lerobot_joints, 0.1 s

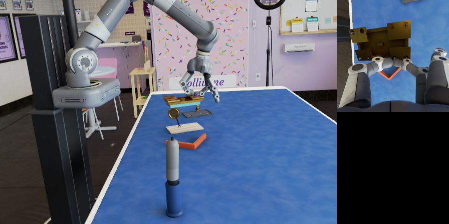R joints -44 35 -38 102 5 79 -49, 519 149 171, -25 4 -97, 91 36 -22, 0, tips 0 -12 158, 30 110 169, 0 8 160, -30 106 171. Torso joints 729. Base. Camera 780 -1210 504, -26 92 -28, 96 26 -6
{"j1.pos": -44.1, "j2.pos": 35.3, "j3.pos": -38.1, "j4.pos": 102.0, "j5.pos": 5.0, "j6.pos": 78.8, "j7.pos": -49.2, "grip.pos": 0, "thumb_x.pos": 0.0, "thumb_y.pos": -12.0, "thumb_z.pos": 158.1, "index_x.pos": 30.3, "index_y.pos": 110.4, "index_z.pos": 168.6, "middle_x.pos": 0.0, "middle_y.pos": 8.5, "middle_z.pos": 160.4, "ring_x.pos": -30.3, "ring_y.pos": 105.6, "ring_z.pos": 170.9, "t1.pos": 729.1, "forward.pos": 0.0, "left.pos": 0.0, "turn_left.pos": 0.0}

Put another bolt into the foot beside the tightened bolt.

{"j1.pos": -44.1, "j2.pos": 35.3, "j3.pos": -38.1, "j4.pos": 102.0, "j5.pos": 5.0, "j6.pos": 78.8, "j7.pos": -49.2, "grip.pos": 0, "thumb_x.pos": 0.0, "thumb_y.pos": -8.2, "thumb_z.pos": 155.5, "index_x.pos": 30.3, "index_y.pos": 114.2, "index_z.pos": 165.6, "middle_x.pos": 0.0, "middle_y.pos": 5.4, "middle_z.pos": 159.3, "ring_x.pos": -30.3, "ring_y.pos": 105.5, "ring_z.pos": 170.9, "t1.pos": 729.1, "forward.pos": 0.0, "left.pos": 0.1, "turn_left.pos": 0.0}
